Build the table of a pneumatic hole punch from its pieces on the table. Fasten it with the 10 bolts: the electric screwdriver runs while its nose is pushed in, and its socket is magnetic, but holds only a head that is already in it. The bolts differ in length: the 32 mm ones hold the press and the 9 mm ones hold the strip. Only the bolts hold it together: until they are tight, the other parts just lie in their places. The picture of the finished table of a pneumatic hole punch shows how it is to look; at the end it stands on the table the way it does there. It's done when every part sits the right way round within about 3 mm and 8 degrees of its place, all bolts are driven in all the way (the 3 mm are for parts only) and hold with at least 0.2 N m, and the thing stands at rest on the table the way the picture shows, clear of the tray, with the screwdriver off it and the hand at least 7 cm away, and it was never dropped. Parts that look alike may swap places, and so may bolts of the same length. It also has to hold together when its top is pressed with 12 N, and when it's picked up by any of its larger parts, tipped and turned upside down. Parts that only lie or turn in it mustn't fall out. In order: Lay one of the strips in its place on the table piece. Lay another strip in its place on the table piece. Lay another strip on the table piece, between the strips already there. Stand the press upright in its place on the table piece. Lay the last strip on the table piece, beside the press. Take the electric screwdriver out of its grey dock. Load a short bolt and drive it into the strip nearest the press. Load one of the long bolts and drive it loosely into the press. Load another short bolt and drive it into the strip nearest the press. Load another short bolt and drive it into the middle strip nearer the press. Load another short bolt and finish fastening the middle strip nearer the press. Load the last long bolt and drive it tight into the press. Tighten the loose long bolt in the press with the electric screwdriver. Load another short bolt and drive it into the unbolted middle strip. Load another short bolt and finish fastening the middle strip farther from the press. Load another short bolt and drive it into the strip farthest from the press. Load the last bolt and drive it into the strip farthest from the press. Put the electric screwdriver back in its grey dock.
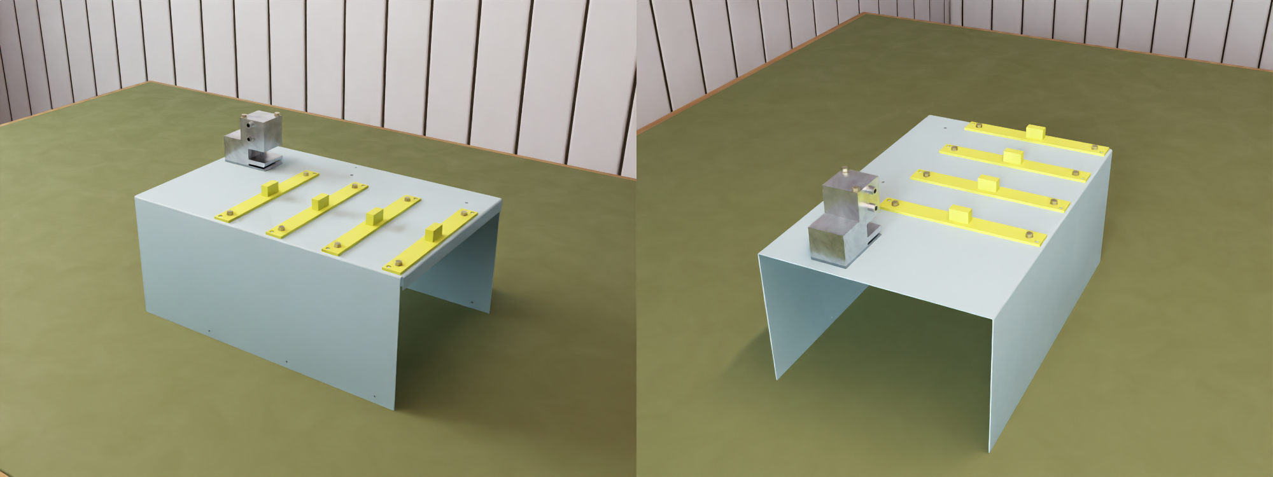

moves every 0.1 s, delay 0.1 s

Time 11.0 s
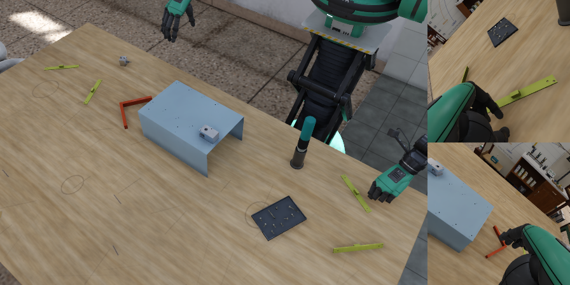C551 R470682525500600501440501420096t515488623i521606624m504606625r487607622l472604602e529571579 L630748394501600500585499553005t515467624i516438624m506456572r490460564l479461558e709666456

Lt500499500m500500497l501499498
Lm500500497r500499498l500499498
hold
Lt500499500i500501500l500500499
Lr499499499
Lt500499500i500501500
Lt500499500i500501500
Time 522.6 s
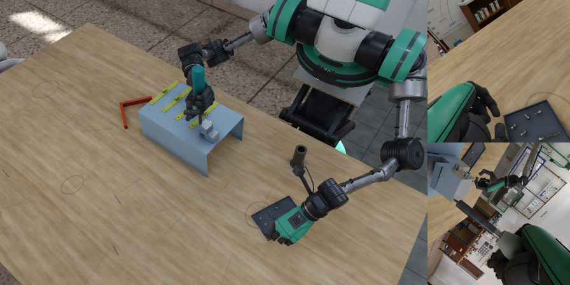C551 R482678417454511412588516456000t516549620i524546624m505537619r490539573l478537571e500714534 L545741361488598518581499559003t518466606i518440608m506456574r490460566l478461559e642713408

hold
hold
hold
hold
hold
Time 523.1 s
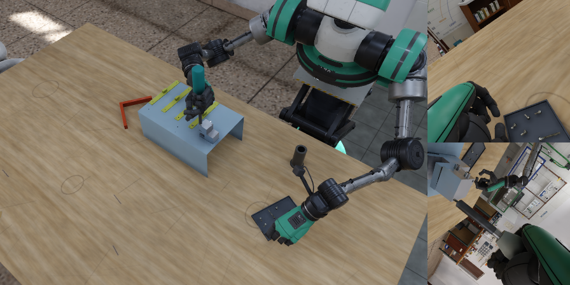C551 R482678417454511412588516456000t516549620i524546624m505537619r490539573l478537571e500714534 L545741361488598518581499559003t518466606i518440608m506456574r490460566l478461559e642713408

hold
hold
hold
hold
R500501499
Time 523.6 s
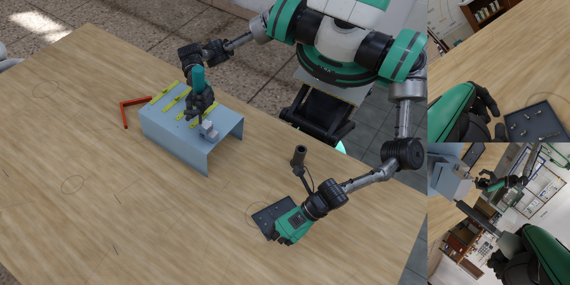C551 R482678417454511412588516456000t516549620i524546624m505537619r490539573l478537571e500714534 L545741361488598518581499559003t518466606i518440608m506456574r490460566l478461559e642713408

R499499499
R499498499
R499497499
hold
R500498500
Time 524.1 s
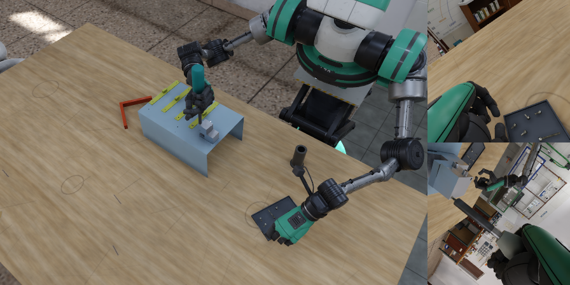C551 R482677417454511412588516456000t516549620i524546624m505537619r490539573l478537571e500713534 L545741361488598518581499559003t518466606i518440608m506456574r490460566l478461559e642713408

R501499500
hold
hold
R500500499
hold
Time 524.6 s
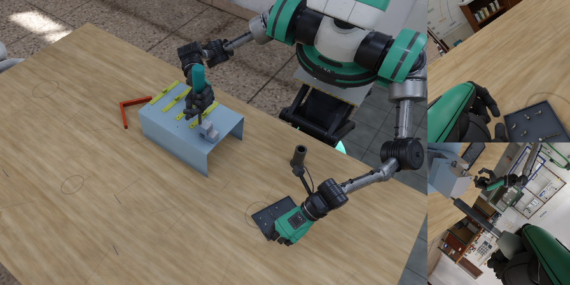C551 R482677417454510412588516456000t516549620i524546624m505537619r490539573l478537571e500714534 L545741361488598518581499559003t518466606i518440608m506456574r490460566l478461559e642713408

hold
R500500500
hold
R501501500
hold
hold
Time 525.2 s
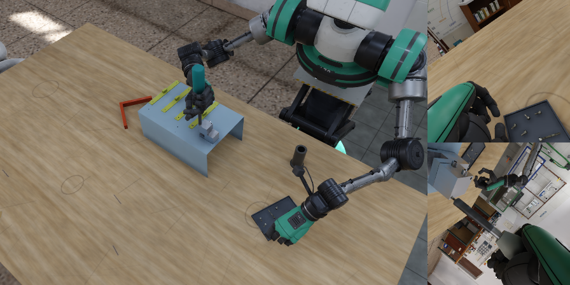C551 R482677417454510412588516456000t516549620i524546624m505537619r490539573l478537571e500714534 L545741361488598518581499559003t518466606i518440608m506456574r490460566l478461559e642713408

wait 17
R500501500
R500502500
R500503500
hold
hold
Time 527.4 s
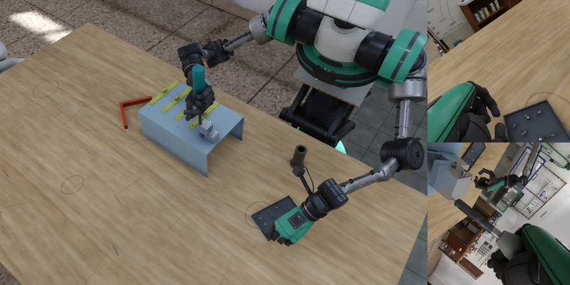C551 R482677417454511412588516456000t516549620i524546624m505537619r490539573l478537571e500714534 L545741361488598518581499559003t518466606i518440608m506456574r490460566l478461559e642713408

R500503499
hold
R500503500
R500503500
hold
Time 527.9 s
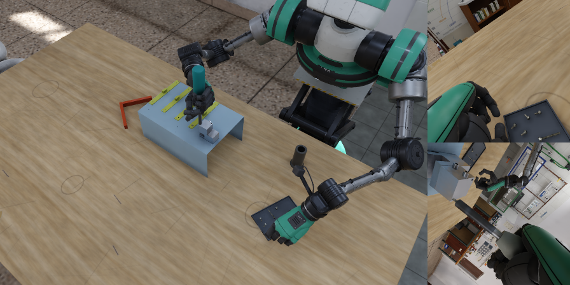C551 R482678417454511412588516456000t516549620i524546624m505537619r490539573l478537571e500714534 L545741361488598518581499559003t518466606i518440608m506456574r490460566l478461559e642713408

R500503499
hold
R500504499
hold
hold
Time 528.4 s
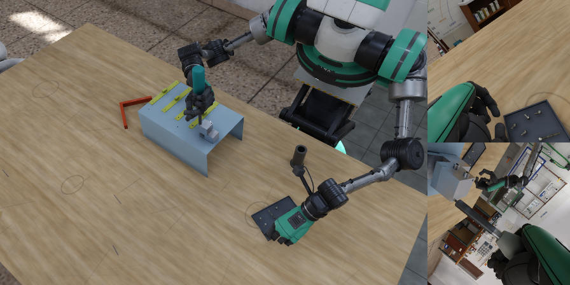C551 R482678417454511412588516456000t516549620i524546624m505537619r490539573l478537571e500714534 L545741361488598518581499559003t518466606i518440608m506456574r490460566l478461559e642713408

hold
hold
R500503499
R500504499
hold
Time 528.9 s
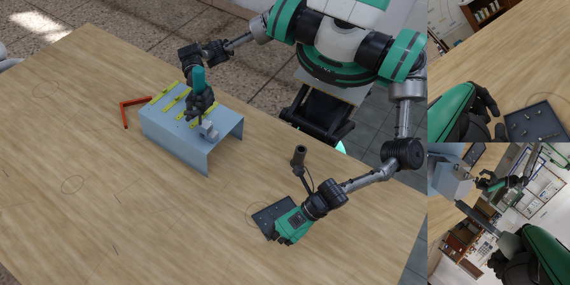C551 R482678417454511412588516456000t516549620i524546624m505537619r490539573l478537571e500714534 L545741361488598518581499559003t518466606i518440608m506456574r490460566l478461559e642713408

hold
hold
hold
hold
hold
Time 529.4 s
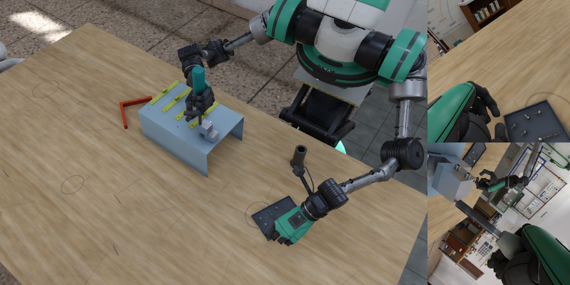C551 R482678417454511412588516456000t516549620i524546624m505537619r490539573l478537571e500714534 L545741361488598518581499559003t518466606i518440608m506456574r490460566l478461559e642713408

hold
hold
hold
R500501499
R500499499
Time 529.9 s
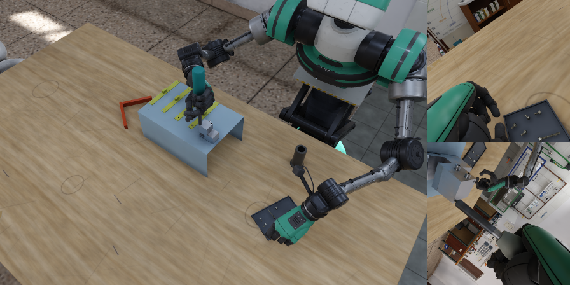C551 R482679417454511412588516456000t516549620i524546624m505537619r490539573l478537571e500714534 L545741361488598518581499559003t518466606i518440608m506456574r490460566l478461559e642713408

R500496500
R500493500
R500489500
R501485500
R502488501
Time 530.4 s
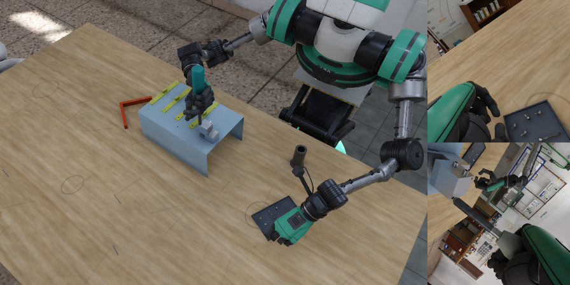C551 R482676417454510412588516456000t516549620i524546624m505537619r490539574l478537571e500714534 L545741361488598518581499559003t518466606i518440608m506456574r490460566l478461559e642713408

R501494501
hold
hold
hold
hold
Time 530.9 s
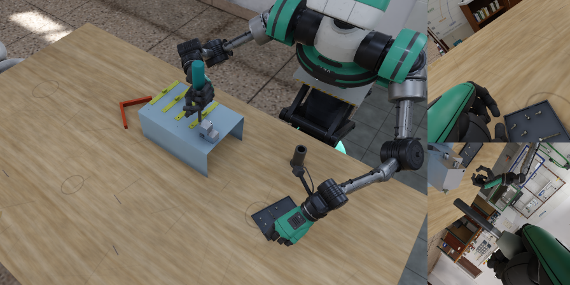C551 R482674417454509412588516455000t516549620i524546624m505537619r490539574l478537571e499713533 L545741361488598518581499559003t518466606i518440608m506456574r490460566l478461559e642713408

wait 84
L500502501500501500500
L499507503500502500500
L498514505500504500500
L498520506500506500500
L498519505500505500500
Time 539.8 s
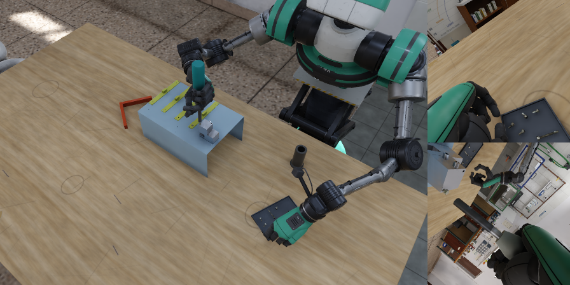C551 R482674417454509412588516455000t516549620i524546624m505537619r490539574l478537571e500713533 L545744362489598518583499556003t518466606i518440608m506456574r490460566l478461559e642714409

L499515503500503500500
L500508502
hold
hold
hold
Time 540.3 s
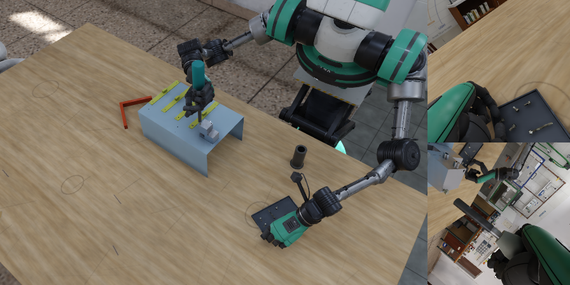C551 R482674417454509412588516455000t516549620i524546624m505537619r490539574l478537571e500713533 L544751363490598519585499552003t518466606i518440608m506456574r490460566l478461559e641716410

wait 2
L501500500
L501501500
L500503500
L500503500
L500503501
L501503501
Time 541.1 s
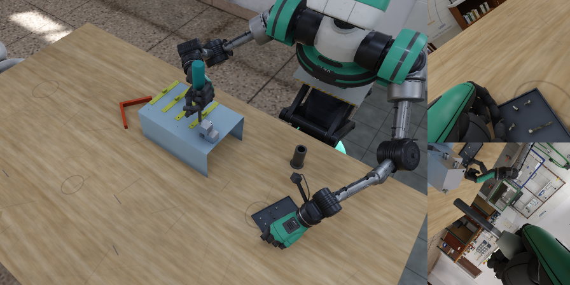C551 R482674417454509412588516455000t516549620i524546624m505537619r490539574l478537571e500713533 L544752363490598519585499552003t518466606i518440608m506456574r490460566l478461559e641716410

L501503501
L501499500
hold
hold
hold
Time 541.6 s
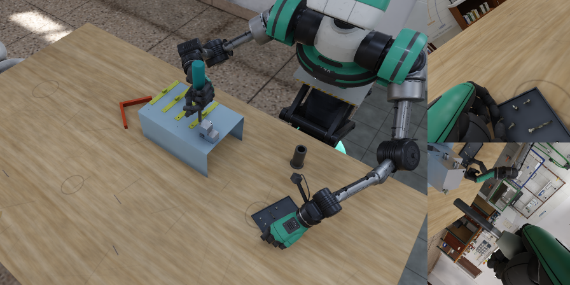C551 R482674417454509412588516455000t516549620i524546624m505537619r490539574l478537571e500713533 L544752363489598519585499552003t518466606i518440608m506456574r490460566l478461559e641716410

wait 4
L500501501
L500503501
L502503501
L503503502
L504503502
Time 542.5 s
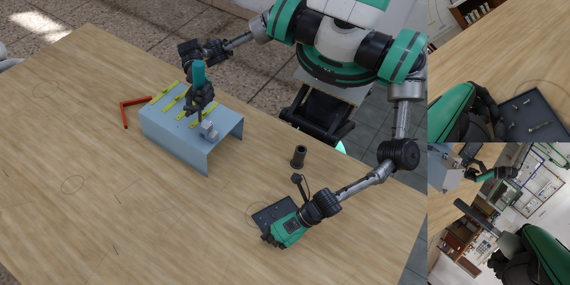C551 R482674417454509412588516455000t516549620i524546624m505537619r490539574l478537571e500713533 L544753363489598519585500552003t518466606i518439608m506456574r490460566l478461559e642716411

L504503502
L503503502i500502500
hold
hold
Lt500497500i500504500
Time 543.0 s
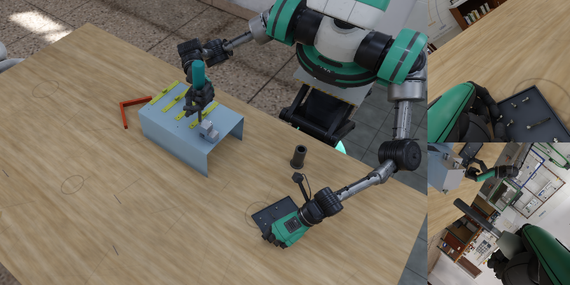C551 R482674417454509412588516455000t516549620i524546624m505537619r490539574l478537571e500713533 L545753364489598518585500552003t518466606i518440608m506456574r490460566l478461559e643717411

Lt500496500i500505500
hold
Li501505500
Li501505500
Lt499499500
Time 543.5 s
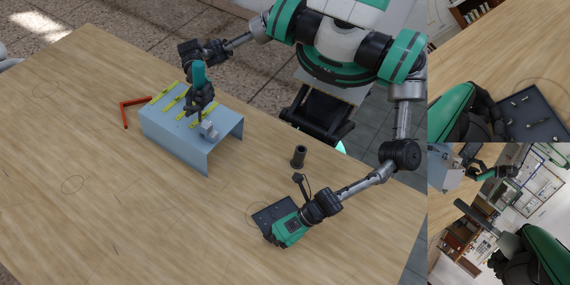C551 R482674417454509412588516455000t516549620i524546624m505537619r490539574l478537571e500713533 L545753364489598519585499552000t518462606i519445608m506456574r490460566l478461559e643717411

Lt500501500i500501500
Lt500498498i500503498m500500498r500500498l501500499
Lt500497498m500500497r500500497l501500497
Li500504498m500500497
Lm500500497r500500497l501500497
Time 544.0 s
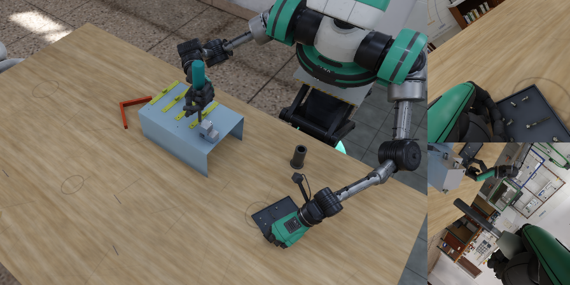C551 R482674417454509412588516455000t516549620i524546624m505537619r490539574l478537571e499713533 L545753364489598519585499552000t518462605i519449607m506456572r490460564l479461557e643717411

Lt500497499m500500497r500500497l500500498
L501498500i500503499m500500497l500500498
L501495500m500500497r500500497l500499498
L501491500t500498499i500502499m500500497r500499498
L500488501l500499499
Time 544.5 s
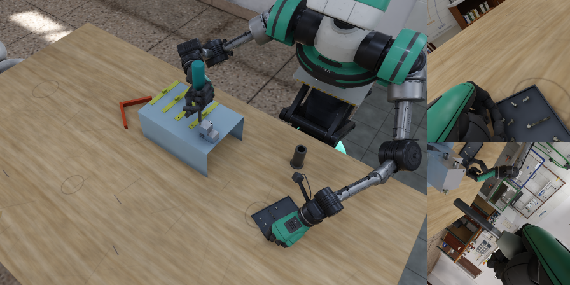C551 R482674417454509412588516455000t516549620i524546624m505537619r490539574l478537571e500713533 L546752364490598519585499552000t518462606i519449608m507456567r490460560l479460554e643717411

L500487501r499498500
L501488501m500500501
L501492500
Ll500500501
hold
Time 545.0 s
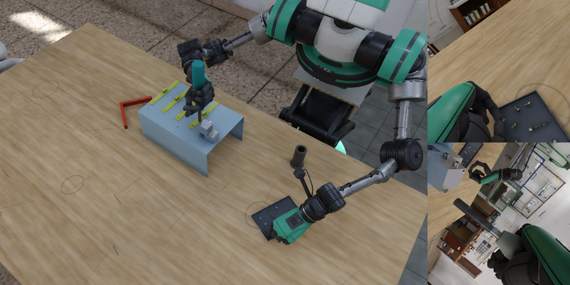C551 R482674417454509412588516455000t516549620i524546624m505537619r490539574l478537571e500713533 L546747364490598519585499552000t518462606i519449608m507456567r490458559l479460553e643715410

hold
hold
hold
hold
hold
hold
L501499501
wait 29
L500498501500500502500
L501496504501500504500
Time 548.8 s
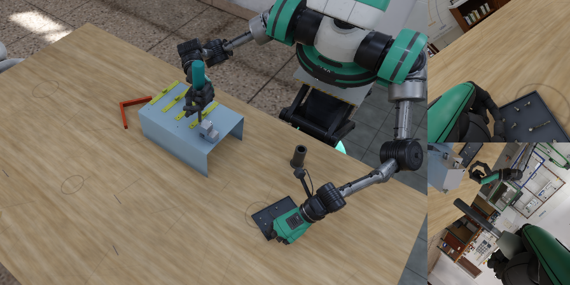C551 R482674417454509412588516455000t516549620i524546624m505537619r490539574l478537571e500713533 L546747364489598519585499552000t518462606i519449608m507456567r490458559l478460554e643715410

L503492508503501507500
L505488512505501512500
L507484517506501516500
L508480521508502520500
L509478522510502521500t500498500
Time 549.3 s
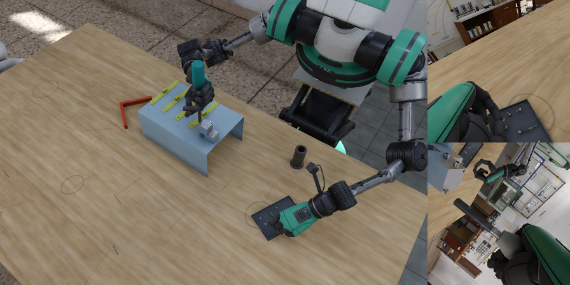C551 R482674417454509412588516456000t516549620i524546624m505537619r490539574l478537571e500713533 L547741370471592526585512551000t518462606i519449608m507456567r490458559l478460554e650720412

L509479522511502521500
R504498499 L508479522512502520500
R511497496501502500500 L507479522513502519500
R519495491501504500500 L506479522515502518500i501503498
R528493487501505500500 L505479521516503517500
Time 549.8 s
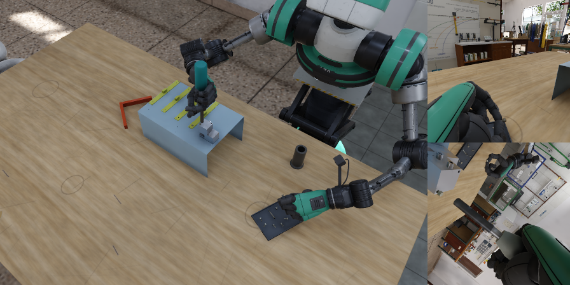C551 R485673416452510413587516454000t516549620i524546624m505537619r490539574l478537571e499713532 L550729382443569544579530553000t518461606i519449608m507456567r490458559l478460554e661728420

R536492483501506499500 L504480519517503516500
R545492480500507499500 L503480517518502514500
R550491479500508500500e510504466 L502480517520502513500
R550491480500508500500 L500479516521502512500
R548490480501508500500 L498479515522501511500
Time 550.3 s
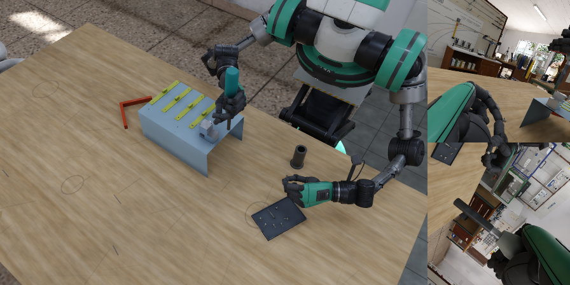C551 R502670407443510418582516445000t516549620i524546624m505537619r490539574l478537571e501713521 L551718391432539562573532560000t518462606i520449608m507456567r490458559l478460554e662735428

R547490480501508500500 L497480514523501509500
R549489479500508500500 L497480513524500508500
R550491479500508499500 L497481513525500507500
R549494480501508499500 L498483512523499506500
R545497482501507500500e522488465 L500485511521499505500t501498499e505505510
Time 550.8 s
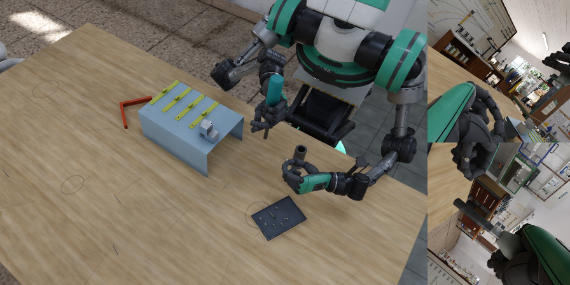C551 R529665394431510429572516432000t516549620i524546624m505537619r490539573l478537571e511711499 L550705399429496571570513571000t518462606i520449608m507456567r490458559l478460554e660740435

R534502487501505500500e510486479 L501488510516500503500
R518509494e500492495 L500492507510500502500
R505511499500501499500 L499495505505500501500
R500507500
hold
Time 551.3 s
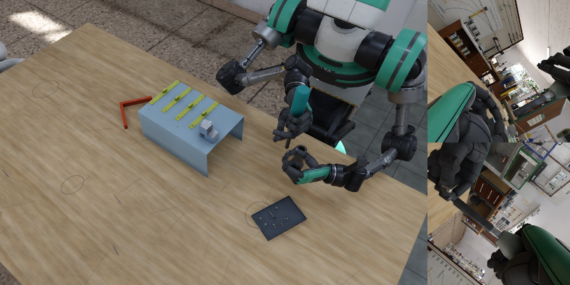C551 R540668390426510433567516428000t516549620i524546624m505537619r490539573l478537571e516706490 L550700402429479568569500572000t518462606i520449608m507456567r490458559l478460554e662741439

hold
hold
hold
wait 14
Li500502499
hold
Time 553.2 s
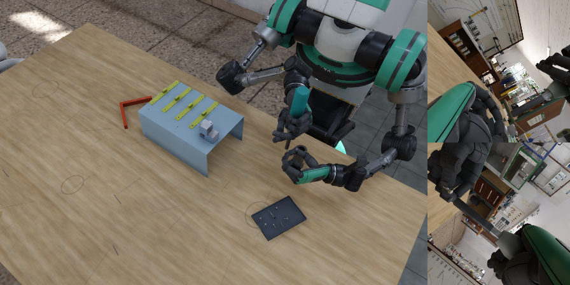C551 R540669389426510433567516428000t516549620i524546624m505537619r490539573l478537571e516707490 L550700402429479568569500572000t518462606i520449608m507456567r490458559l478460554e662741439

hold
Lt500497498
hold
hold
hold
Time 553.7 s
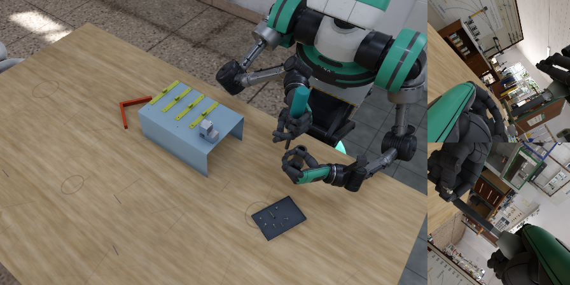C551 R540669389426510433567516428000t516549620i524546624m505537619r490539573l478537571e516707490 L550700402429479568569500572000t518462606i519449608m507456567r490458559l478460554e662741439

hold
hold
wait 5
R502502501501501500500
R504506502501503500500
R504507502500504499500
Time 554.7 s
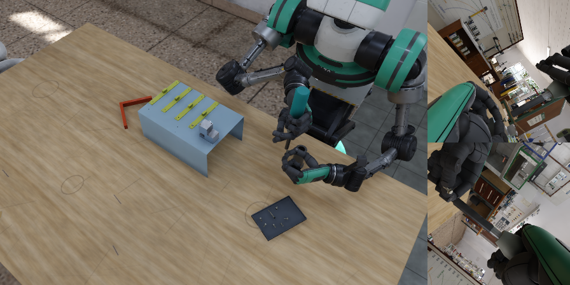C551 R540669389426510434567516428000t516549620i524546624m505537619r490539573l478537571e516707490 L550700402429479568569500572000t518462606i519449608m507456567r490458559l478460554e662741439

R502503501
R501501501e498498500
R501500501
R501500501e495494501
hold
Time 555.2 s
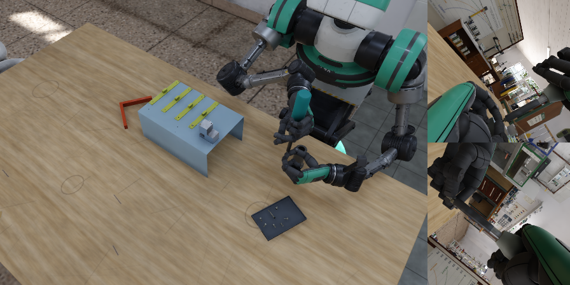C551 R541671390424510436565516425000t516549620i524546624m505537619r490539573l478537571e516708490 L550700402429479568569500572000t518462606i519449608m507456567r490458559l478460554e662742439

R501499500501498500500
R502500500501495499500
R501500500501498499500
R498500502500506499500
R499500502500508500500
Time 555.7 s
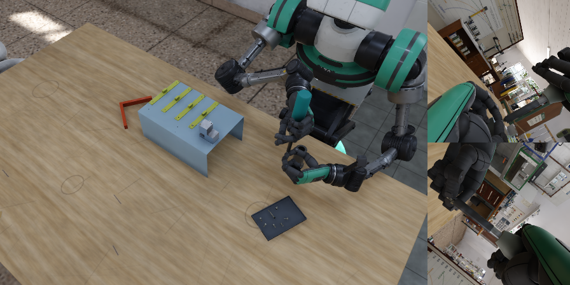C551 R542672390426510434567516427000t516549620i524546624m505537619r490539573l478537571e515707491 L550700402429479568569500572000t518462606i519449608m507456567r490458559l478460554e662741439

R501500501500501500500
R502500500501497500500
hold
hold
hold
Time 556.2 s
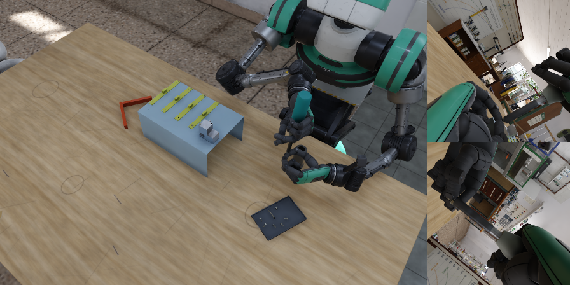C551 R541672390423510436564516425000t516549620i524546624m505537619r490539573l478537571e516707490 L550700402429479568569500572000t518462606i519449608m507456567r490458559l478460554e662741439

hold
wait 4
Lt500497499m500500501r500501501
L500499501
Ll501500501
L500500501t501498499
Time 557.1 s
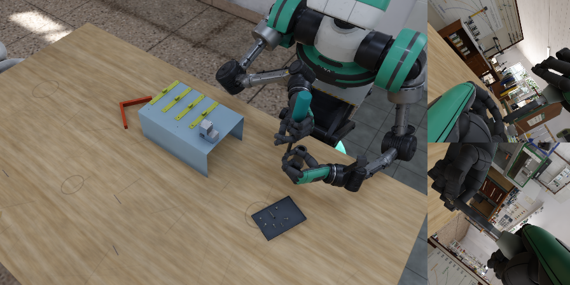C551 R541672390424510436564516425000t516549620i524546624m505537619r490539573l478537571e516707490 L550700402429479568569500572000t518461606i519449608m507456568r490459560l478460554e662741439

L500502501m500500501
L500505501
L500507500r500500501
L500506500
L500505501
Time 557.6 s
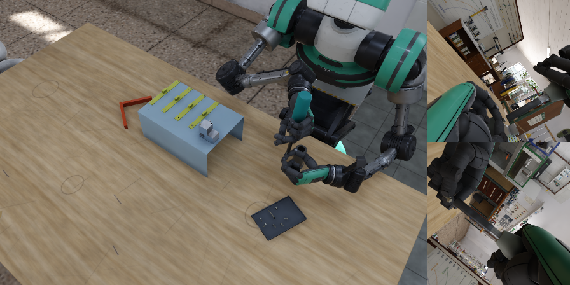C551 R541672390424510436564516425000t516549620i524546624m505537619r490539573l478537571e516707490 L550702402429479568569500572000t518461606i519449608m507456568r490459561l479460555e662742440

hold
hold
Lt500498499
hold
hold
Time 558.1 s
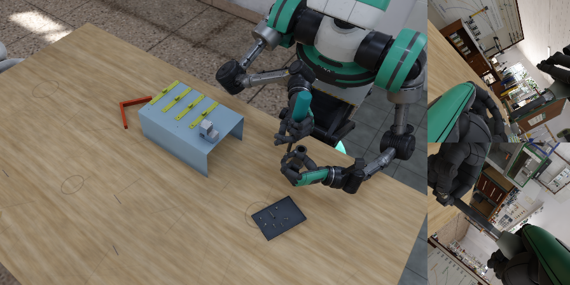C551 R541672390424510436564516425000t516549620i524546624m505537619r490539573l478537571e516707490 L550703402429479568569500572000t518461606i519449608m507456568r490459561l479460555e662742441

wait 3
R500498501
R500497501
R500495501
R499493500500498499500
R498490500500496499500
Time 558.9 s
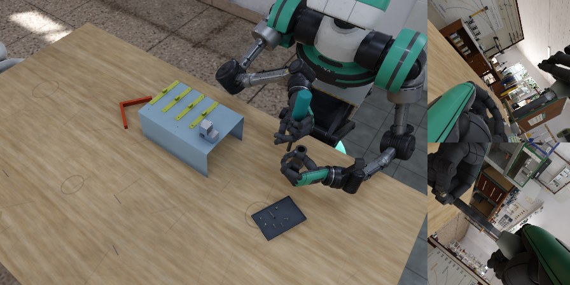C551 R541671390423510436564516425000t516549620i524546624m505537619r490539573l478537571e516706490 L550703402429479568569500572000t518461606i519449608m507456568r490459561l479460555e662742441

R497491500500496499500 L500497501
L500494500
L501492499
L501491499
L501493500
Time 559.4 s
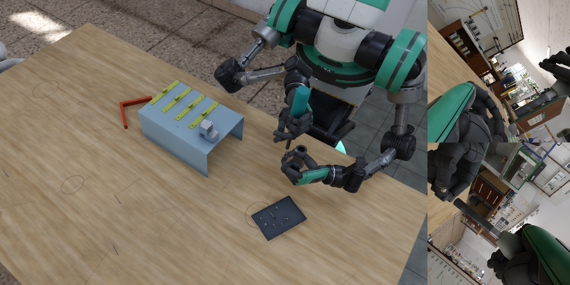C551 R540669390426510433568515428000t516549620i524546624m505537619r490539573l478537571e514705491 L550701402429479568569500572000t518461606i519449608m507456568r490459561l479460555e662742440

hold
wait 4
Lt500497499
Lr500500499
Lm500500499
Lt500497498l500500499
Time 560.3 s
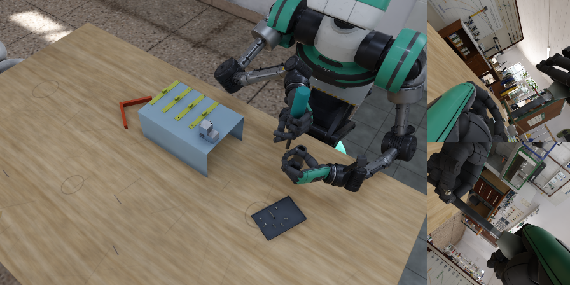C551 R540669390426510433568515428000t516549620i524546624m505537619r490539573l478537571e514705491 L550700402429479568569500572000t518461607i519449608m507456568r490459561l479460555e662741439

hold
hold
hold
Lr500499499
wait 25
Li500503498
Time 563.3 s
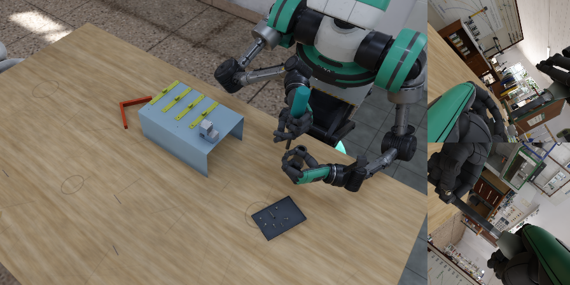C551 R540669390426510433568515428000t516549620i524546624m505537619r490539573l478537571e514705491 L550700402429479568569500572000t518461606i519449608m507456568r490458560l479460554e662741439

hold
hold
R500500502501502500500
R501505504500507500500
R502508505499510500500
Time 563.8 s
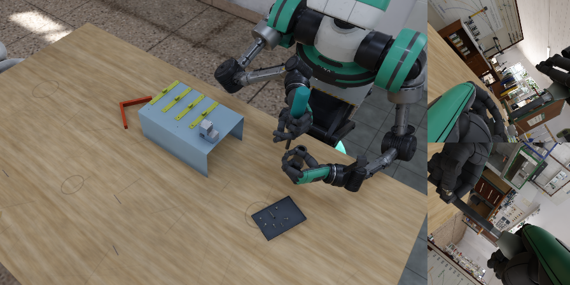C551 R540669390425509435566516427000t516549620i524546624m505537619r490539573l478537571e514705491 L550700402429479568569500572000t518461606i519449608m507456568r490458560l479460554e662741439

L500499501
hold
R499499501
R499500501500500499500
hold
